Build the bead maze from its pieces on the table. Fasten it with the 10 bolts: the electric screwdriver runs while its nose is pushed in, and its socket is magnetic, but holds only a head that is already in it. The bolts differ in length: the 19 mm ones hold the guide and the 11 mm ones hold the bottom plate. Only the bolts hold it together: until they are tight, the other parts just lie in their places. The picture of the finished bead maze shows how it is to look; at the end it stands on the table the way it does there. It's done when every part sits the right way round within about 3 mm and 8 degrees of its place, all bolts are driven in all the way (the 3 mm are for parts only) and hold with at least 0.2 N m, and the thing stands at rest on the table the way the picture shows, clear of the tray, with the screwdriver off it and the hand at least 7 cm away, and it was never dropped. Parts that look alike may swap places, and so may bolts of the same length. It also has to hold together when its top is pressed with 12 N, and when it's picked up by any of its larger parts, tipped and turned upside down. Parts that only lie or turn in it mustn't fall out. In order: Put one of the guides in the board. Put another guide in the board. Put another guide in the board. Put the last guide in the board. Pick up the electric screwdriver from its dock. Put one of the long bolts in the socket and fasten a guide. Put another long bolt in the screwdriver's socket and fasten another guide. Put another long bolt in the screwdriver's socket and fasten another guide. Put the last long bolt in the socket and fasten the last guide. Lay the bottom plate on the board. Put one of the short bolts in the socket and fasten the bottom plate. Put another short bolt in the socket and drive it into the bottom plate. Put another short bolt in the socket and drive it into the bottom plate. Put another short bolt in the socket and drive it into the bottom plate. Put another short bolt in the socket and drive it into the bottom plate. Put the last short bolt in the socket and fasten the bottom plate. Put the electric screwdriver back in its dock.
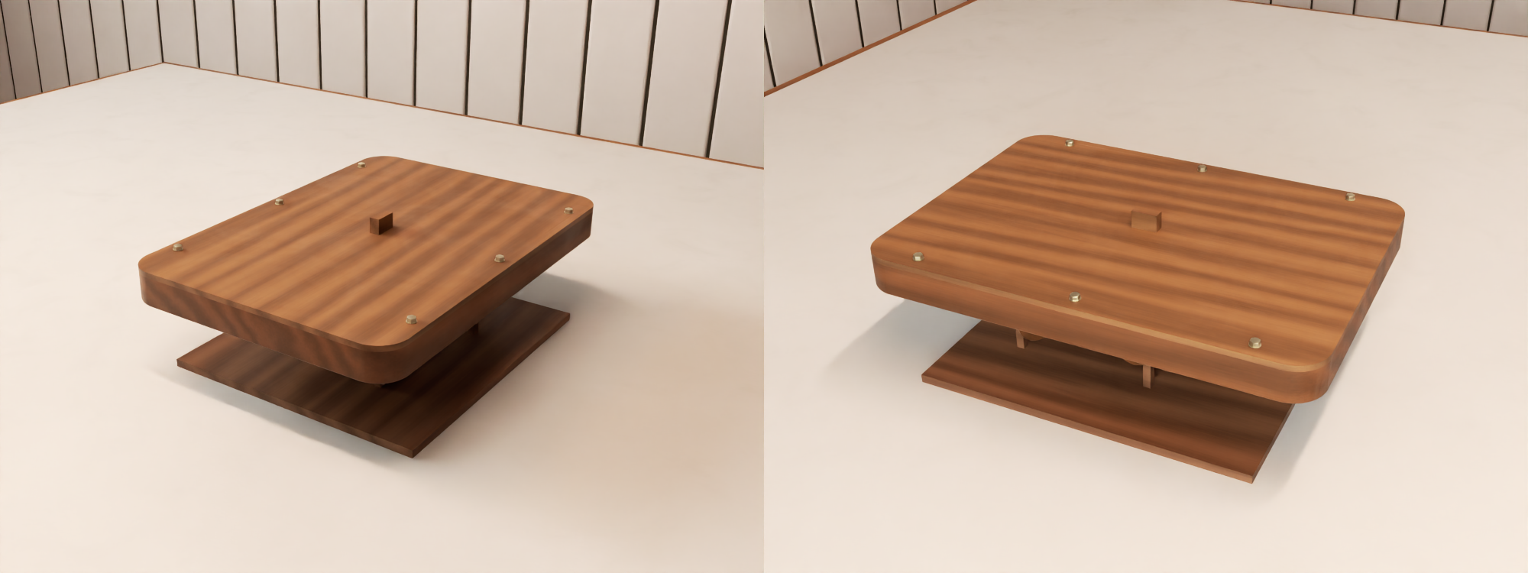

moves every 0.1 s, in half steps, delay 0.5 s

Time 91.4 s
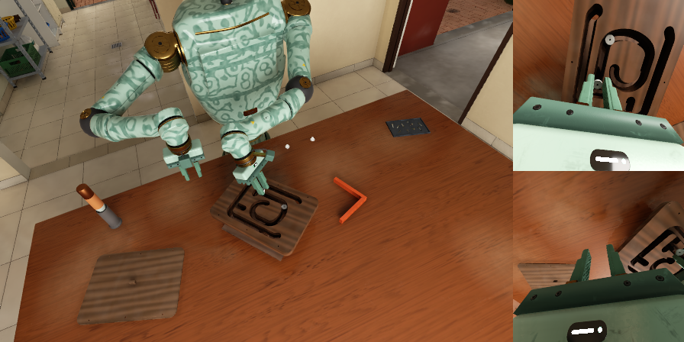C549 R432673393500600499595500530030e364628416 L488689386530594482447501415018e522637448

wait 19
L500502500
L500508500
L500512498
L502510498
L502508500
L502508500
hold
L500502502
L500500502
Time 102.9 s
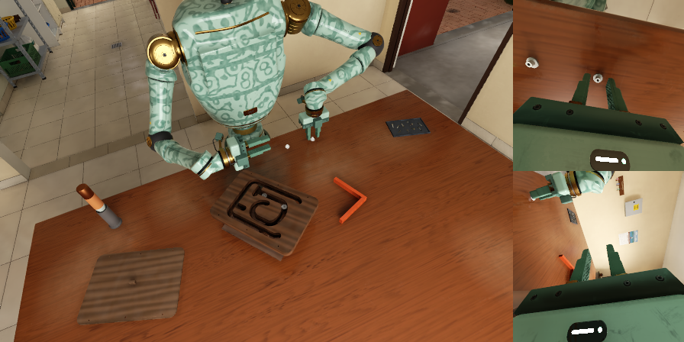C549 R495660416593500537500400500030e391674442 L538713471500600501595500531031e594638512

hold
L500500500500500500497
hold
hold
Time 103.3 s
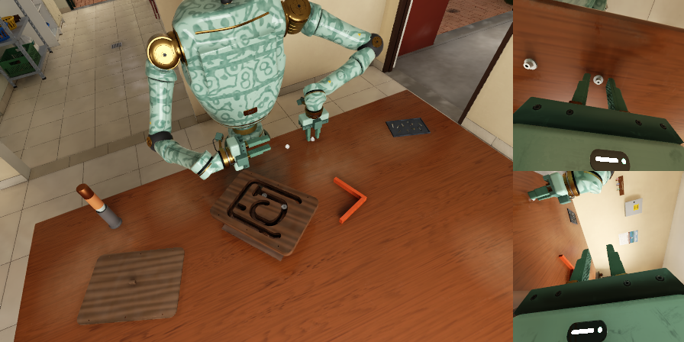C549 R495660416593500537500400500030e391674442 L538714471500600501595500531019e594639512

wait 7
L498490500
L498472496498500502500
L495450488498500504500
L488428481497500506500
L482414474497500506500
L483410470497500506500
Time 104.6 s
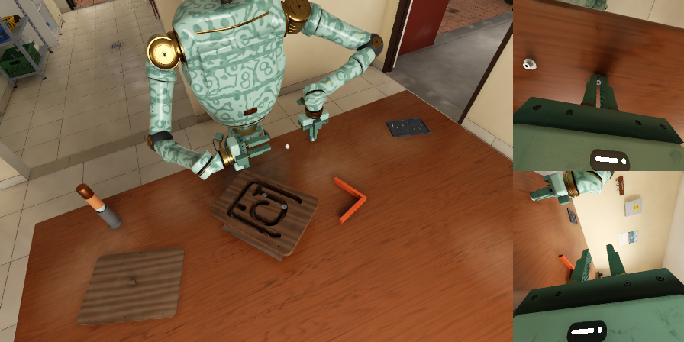C549 R495660416593500537500400500030e391674442 L538714471500600501595500531009e594639512

L477414464497500510500
L468422455496500518500
L462436450491500529500
L458448448486498543500
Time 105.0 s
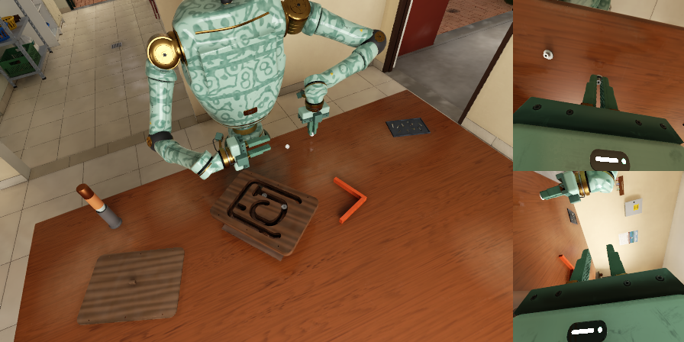C549 R495660416593500537500400500030e391674442 L536702468497600499595503531009e595635511

L459460446481498555500
L459468442479498558500
L457470438477498558500
L456470436477496558500
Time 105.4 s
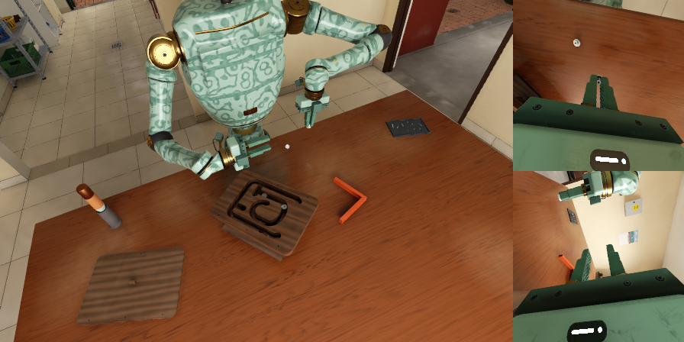C549 R495660415593500537500400500030e391674442 L531685459488599496594513531008e597628504

L456470436477496558500
L459470438479496558500
L460470434479496558500
L460470432477496558500
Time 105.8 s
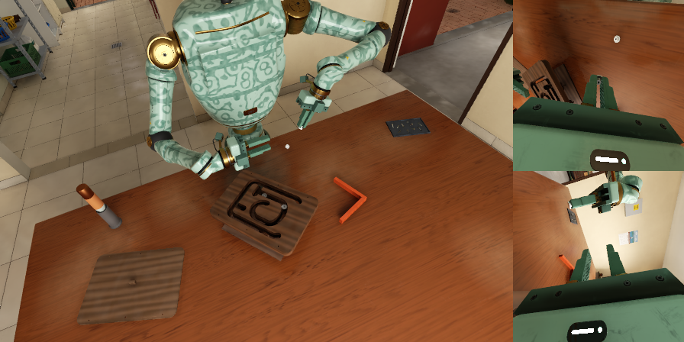C549 R495660416593500537500400500030e391674442 L522677448453587483582550528008e598628509

L460470434477496558500
L461470438479496556500
L467474445481496551500
L472478455484496543500
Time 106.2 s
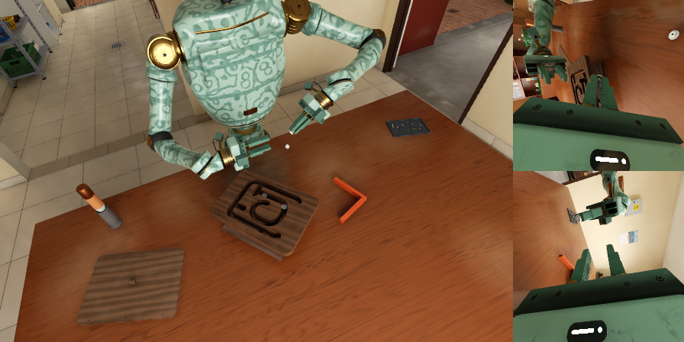C549 R495660416593500537500400500030e390674442 L513670435423557471554582519008e596635512

L480486472489496529500
hold
L496498500
hold
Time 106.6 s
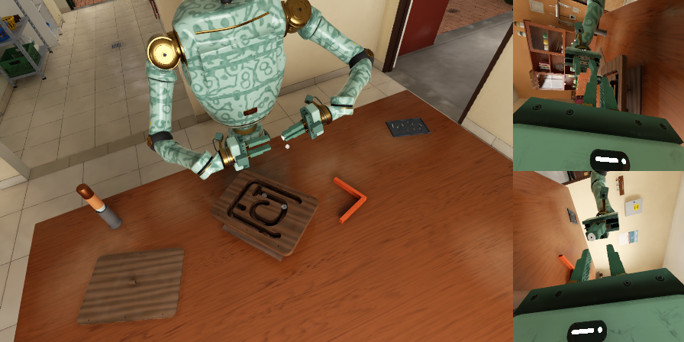C549 R495660415593500537500400500030e391674442 L504663420408514464513599504009e583654507

hold
L500500500
hold
hold
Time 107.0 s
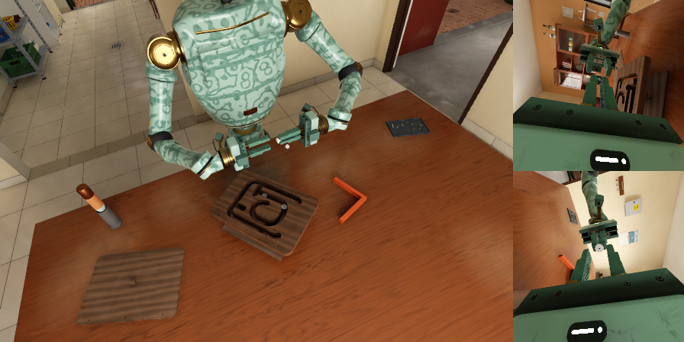C549 R495660416593500537500400500030e391674442 L502661416408500462500600499009e577661506

hold
R502500502
R512498505
R519496508
R523496510
R521498510
R516500505
R510500503
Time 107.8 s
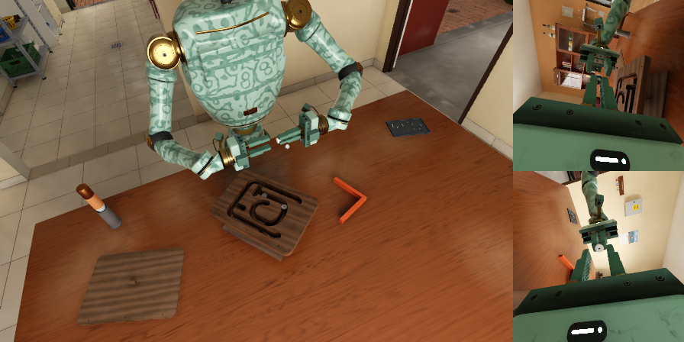C549 R496660416593500537500400500030e391674442 L502661416408500462501600499009e577661506

R506500503
R506498505
hold
hold
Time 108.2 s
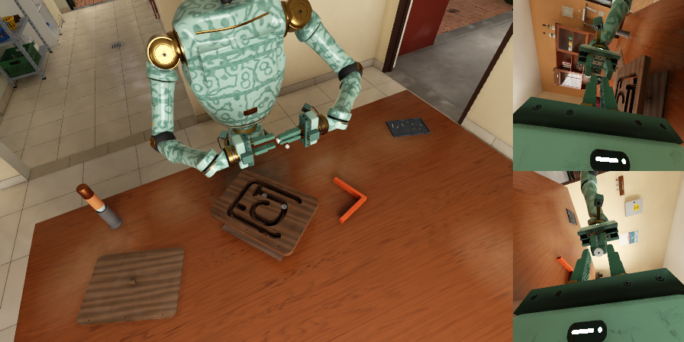C549 R500660418593500537500400500030e394674441 L502661416408500462501600499009e577661506

R500500500
R500500500500500500485
hold
hold
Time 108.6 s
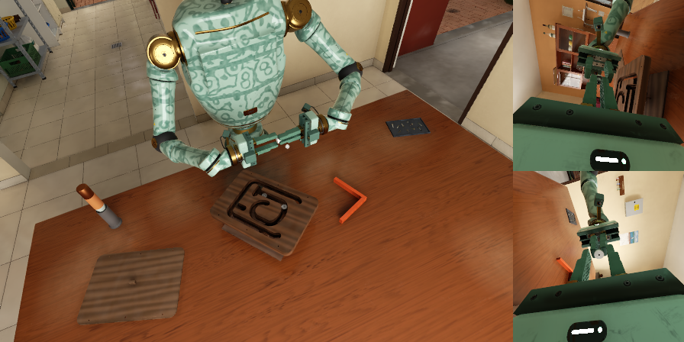C549 R502660418593500537500400500030e395675441 L502661416408500462501600499009e577661506

R500498500500500500496
hold
hold
hold
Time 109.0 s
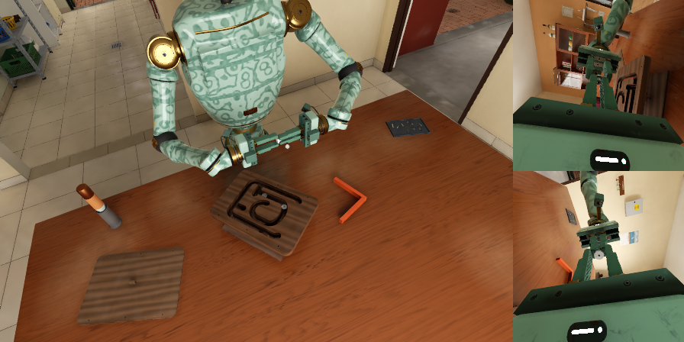C549 R502660418593500537500400500017e395675441 L502661416408500462500600499009e577661506

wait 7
L500500502500500500514
hold
hold
hold
hold
hold
hold
